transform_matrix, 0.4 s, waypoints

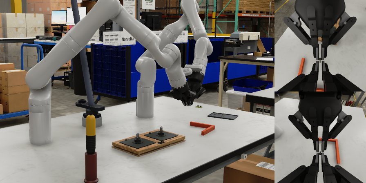R 407 240 912, -17 65 -74, 96 26 0, 6. L 394 286 908, 15 -57 -81, -97 -26 0, 8. Camera 1469 -1156 1275, -69 70 -18, 71 71 1
right matrix: -0.197 0.965 -0.175 0.407 0.717 0.263 0.646 0.240 0.669 0.002 -0.743 0.912; gripper: 0.006
left matrix: 0.210 -0.966 0.153 0.394 -0.782 -0.260 -0.567 0.286 0.587 -0.001 -0.810 0.908; gripper: 0.008

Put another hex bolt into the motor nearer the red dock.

right matrix: -0.190 0.965 -0.180 0.412 0.717 0.262 0.646 0.216 0.670 -0.006 -0.742 0.925; gripper: 0.000
left matrix: 0.210 -0.966 0.154 0.388 -0.782 -0.260 -0.567 0.313 0.587 -0.001 -0.809 0.918; gripper: 0.009
